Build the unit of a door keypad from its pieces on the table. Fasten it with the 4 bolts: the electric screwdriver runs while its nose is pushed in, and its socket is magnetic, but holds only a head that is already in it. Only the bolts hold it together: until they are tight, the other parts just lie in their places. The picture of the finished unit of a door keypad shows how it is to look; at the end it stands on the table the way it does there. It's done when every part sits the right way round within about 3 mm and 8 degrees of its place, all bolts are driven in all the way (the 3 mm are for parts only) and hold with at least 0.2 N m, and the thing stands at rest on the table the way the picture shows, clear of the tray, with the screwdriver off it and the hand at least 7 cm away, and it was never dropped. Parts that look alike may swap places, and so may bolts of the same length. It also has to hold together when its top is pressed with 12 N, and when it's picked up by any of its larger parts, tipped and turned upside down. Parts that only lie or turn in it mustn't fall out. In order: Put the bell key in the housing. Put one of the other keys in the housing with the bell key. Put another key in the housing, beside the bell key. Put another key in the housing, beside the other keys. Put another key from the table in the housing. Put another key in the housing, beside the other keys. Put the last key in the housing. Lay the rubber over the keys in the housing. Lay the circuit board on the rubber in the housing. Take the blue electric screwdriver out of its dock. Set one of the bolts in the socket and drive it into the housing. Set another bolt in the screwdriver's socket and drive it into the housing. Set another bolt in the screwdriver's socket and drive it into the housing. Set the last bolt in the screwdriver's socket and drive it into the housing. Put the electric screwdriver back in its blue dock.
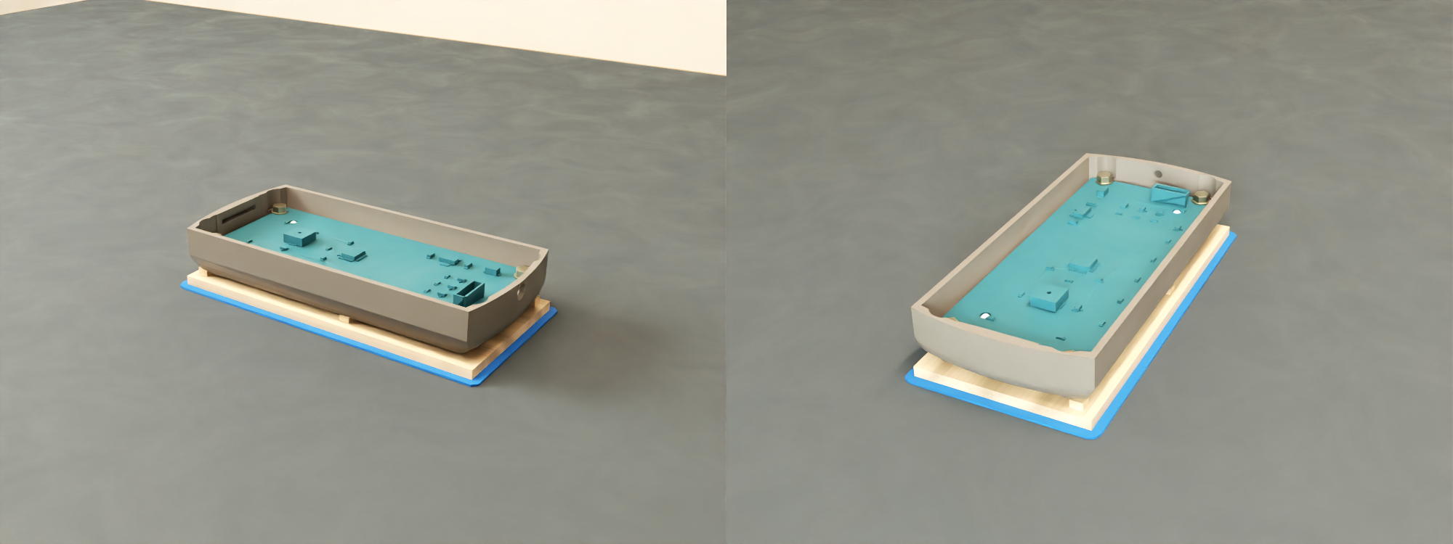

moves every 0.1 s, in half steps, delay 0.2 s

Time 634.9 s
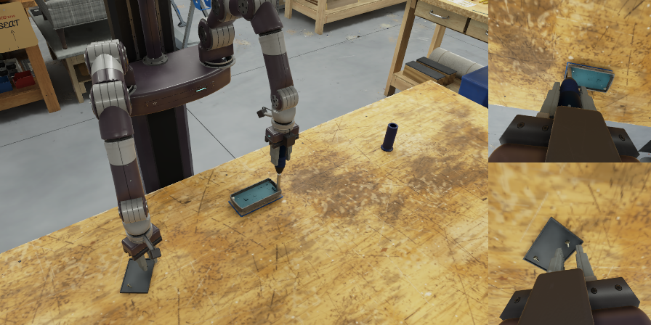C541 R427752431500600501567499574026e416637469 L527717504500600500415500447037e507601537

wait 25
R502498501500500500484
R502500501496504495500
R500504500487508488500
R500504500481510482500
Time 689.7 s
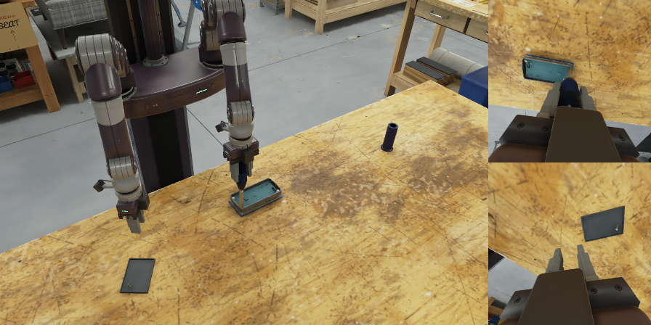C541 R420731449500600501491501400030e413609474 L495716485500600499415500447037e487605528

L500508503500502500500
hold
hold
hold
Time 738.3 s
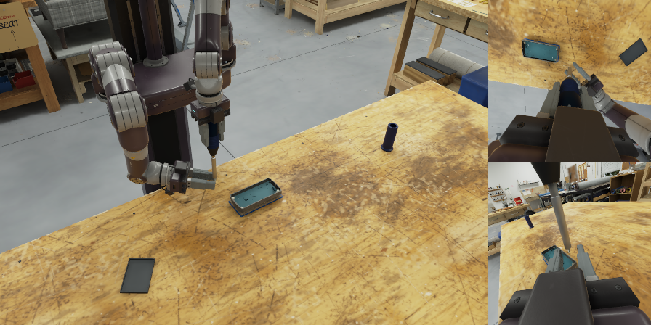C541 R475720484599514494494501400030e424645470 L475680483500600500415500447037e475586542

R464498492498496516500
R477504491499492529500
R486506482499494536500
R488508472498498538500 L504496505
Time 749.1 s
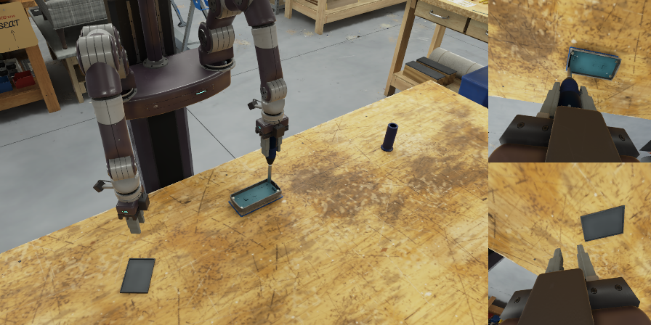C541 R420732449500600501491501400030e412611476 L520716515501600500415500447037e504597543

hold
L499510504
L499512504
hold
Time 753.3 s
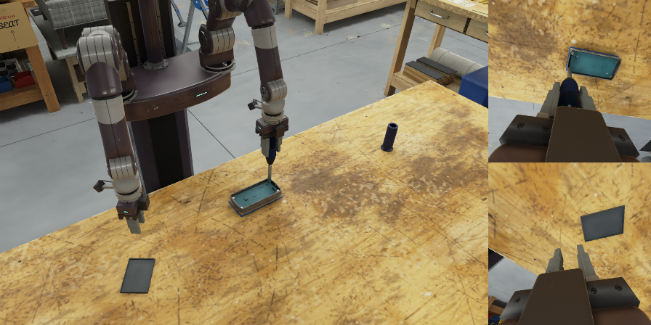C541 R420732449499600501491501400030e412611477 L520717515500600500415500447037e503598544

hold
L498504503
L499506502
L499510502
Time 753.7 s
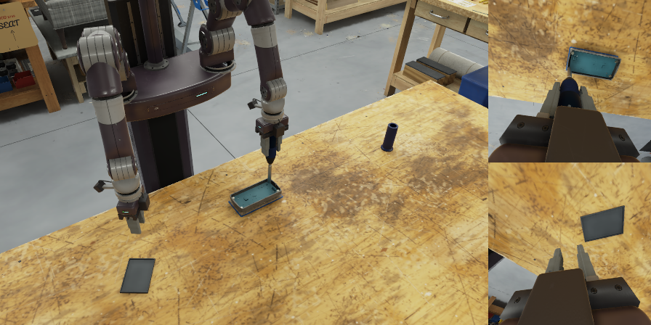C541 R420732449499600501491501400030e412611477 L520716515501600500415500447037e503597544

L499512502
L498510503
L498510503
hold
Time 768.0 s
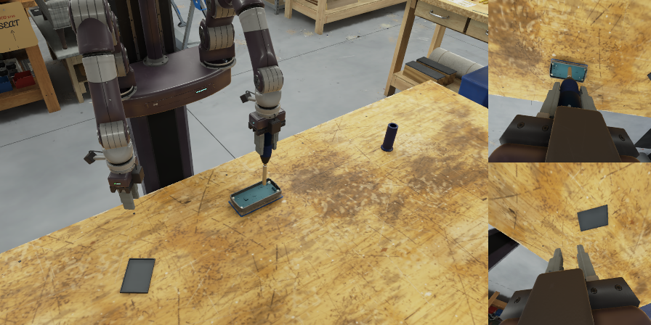C541 R420705448500600501491501400030e409591487 L513693490500600500415500447037e495590540

hold
hold
R499496502
hold
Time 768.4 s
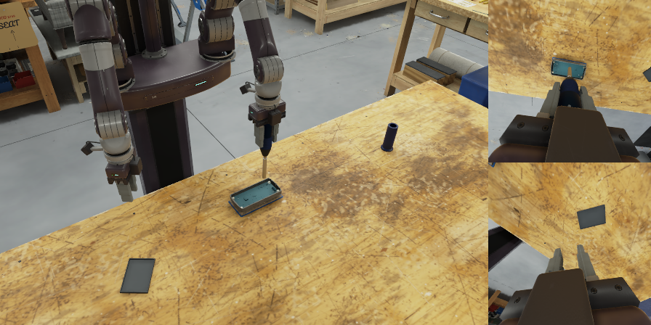C541 R420699449499600501491501400030e409585488 L513687491500600500415500447037e495584540

hold
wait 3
B500505500
B501514500
B502525500
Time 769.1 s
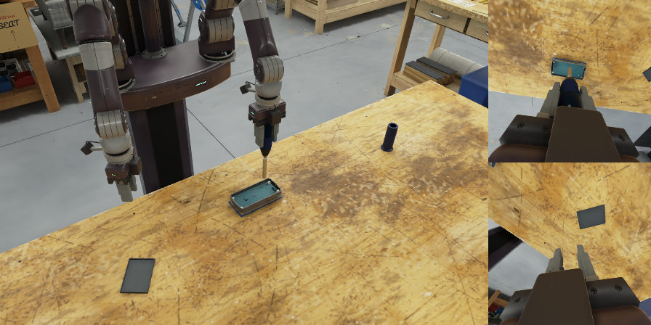C541 R420699449500600501491501400030e409585488 L513687490500600500415500447037e495584540

B502535500
B502544500
B503552500
B504558500
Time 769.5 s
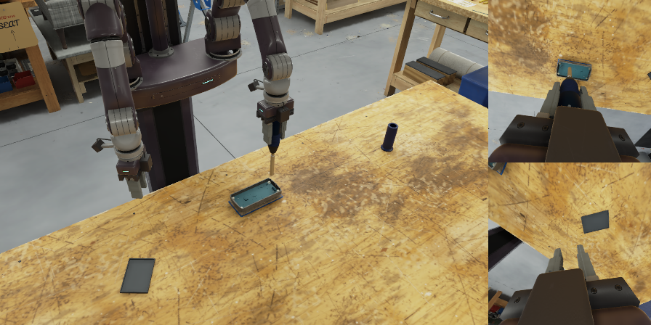C541 R428699453500600501491501400030e418585493 L522687495500600500415500447037e504584545

B504563500
B504566500
B504568500
B504567500
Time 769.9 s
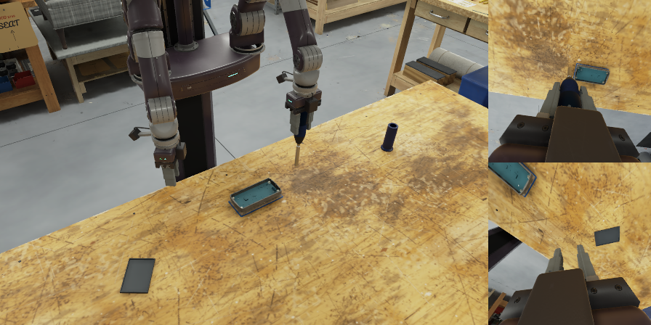C541 R447699463500600501491501400030e440585504 L540687505500600500415500447037e525584556

B504564500
B503560500
B503554500
B503547500
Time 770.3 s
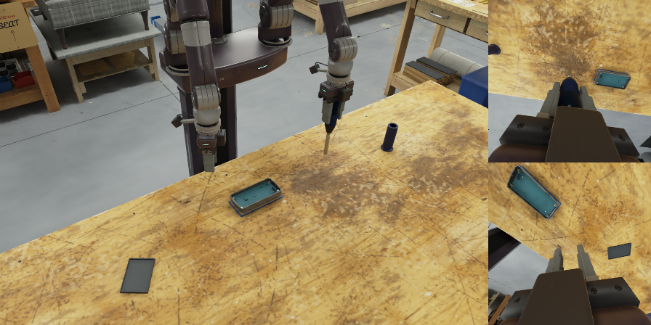C541 R476699479499600501491501400030e465585518 L569687521500600500415500447037e550584570

B502537500
B501527500
B501517500
hold
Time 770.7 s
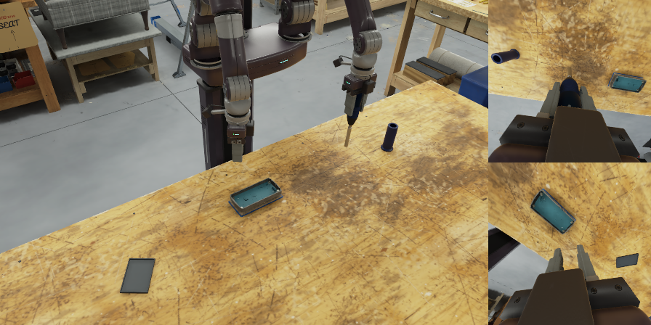C541 R493699488499600501491501400030e483585528 L586687530500600499415499447037e568584580

hold
hold
hold
hold
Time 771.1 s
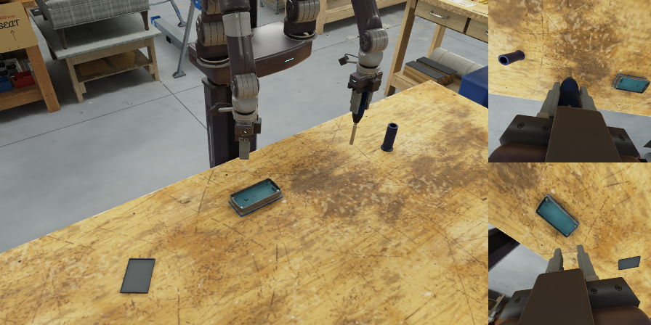C541 R497699490499600501491501400030e486585530 L591687532500600500415500447037e572584582

hold
hold
hold
hold
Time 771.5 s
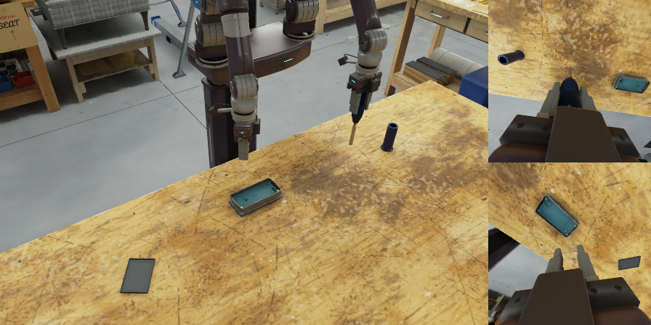C541 R497699490500600501491501400030e486585530 L591687532500600500415500447037e572584582

hold
hold
hold
hold
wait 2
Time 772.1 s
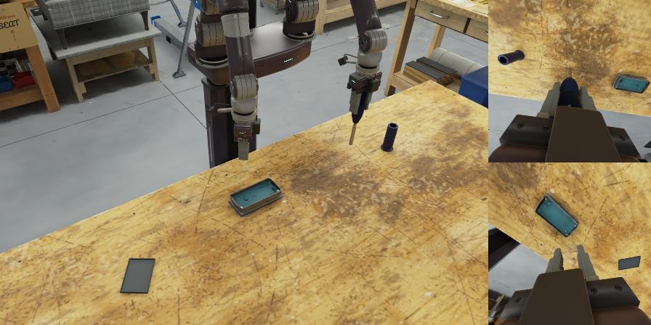C541 R497699490500600501491501400030e486585530 L591687532500600500415500447037e572584582

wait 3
L505490506
L518478516
L535472530
L556474545
L572478557
L580484560
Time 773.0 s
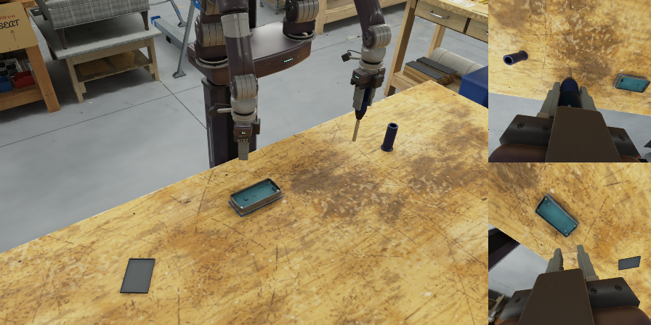C541 R497699490500600501491501400030e486585530 L593685534500600499415500448037e573582585

L582490561
L582494561
L580496560
L581496563
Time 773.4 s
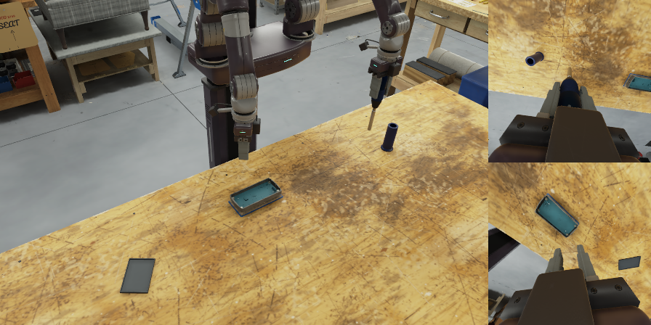C541 R497699490500600501491501400030e486585530 L611681547499600499415499447037e581580592

L579498562
L577502558
L567508548
L549510538
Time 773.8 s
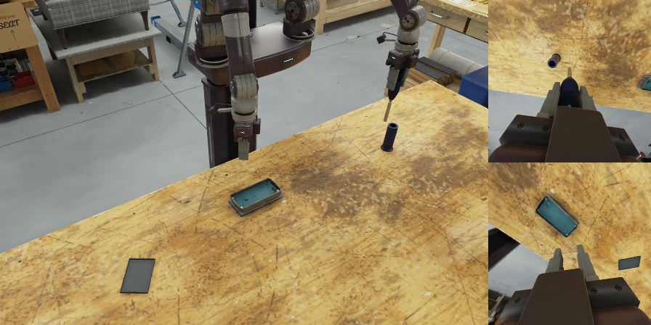C541 R497699490500600501491501400030e486585530 L626681558500600499415499447037e589580598

L530508524
L512502511
hold
hold
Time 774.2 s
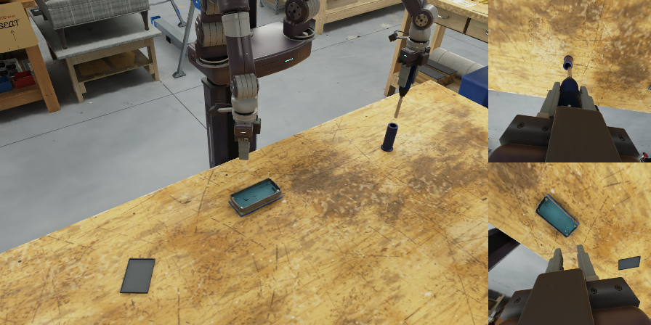C541 R497699490499600501491501400030e486585530 L639684567500600499415499447037e596583601

hold
hold
hold
hold
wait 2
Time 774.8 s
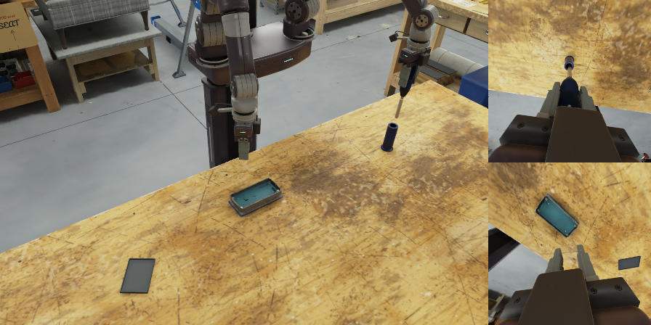C541 R497699490499600501491501400030e486585530 L640684568500600500415500447037e596583601

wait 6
L497510505
L497526508
L497532508
L498528506
L497524505
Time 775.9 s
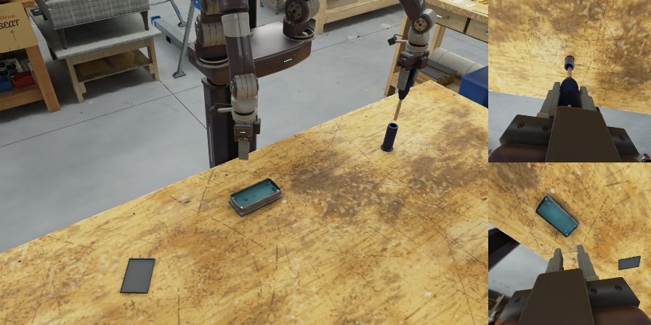C541 R497699490499600501491501400030e486585530 L640687569500600500415500447037e597585600

L497522505
L496520502
L497518500
L499518502
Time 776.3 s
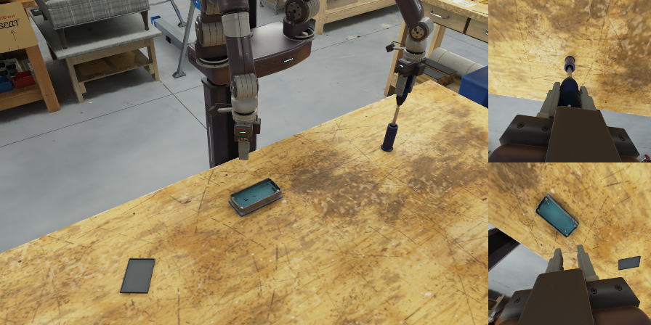C541 R497699490499600501491501400030e486585530 L640695569500600500415500447037e599588599

L498522503
L499532502
L499542502
L499550502
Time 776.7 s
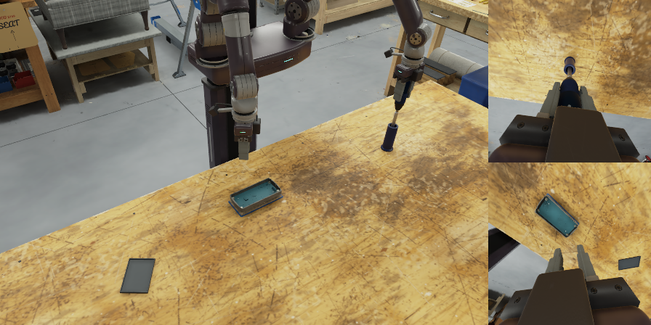C541 R497699490499600501491501400030e486585530 L640699569500600500415500447037e601591598

L499556502
L496550502
L495540504
L496522502
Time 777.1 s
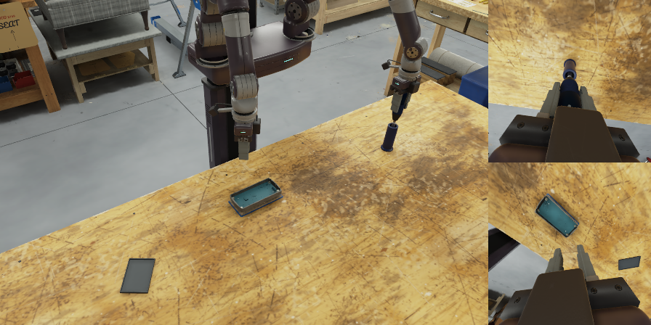C541 R497699490499600501491501400030e486585530 L640712569500600500415500447037e605599595

hold
hold
hold
hold
hold
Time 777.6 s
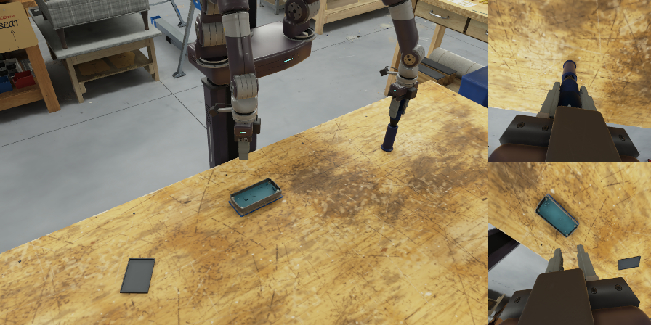C541 R497699490499600501491501400030e486585530 L639717570500600500415500447037e607603594

hold
L499498502
L499502502
L499504502
L500506500
L498506499
L497506500
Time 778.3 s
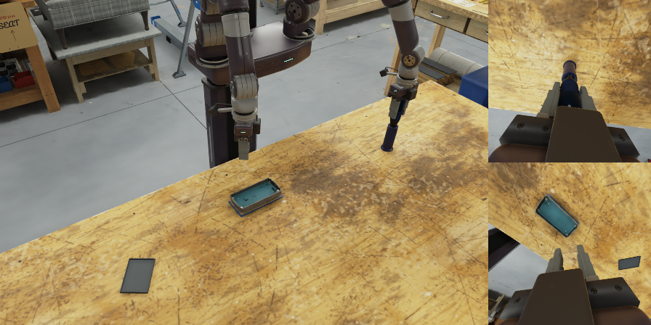C541 R497699490499600501491501400030e486585530 L640718570500600500415500447037e607603593

L499506502
L499506502
L499496502
hold
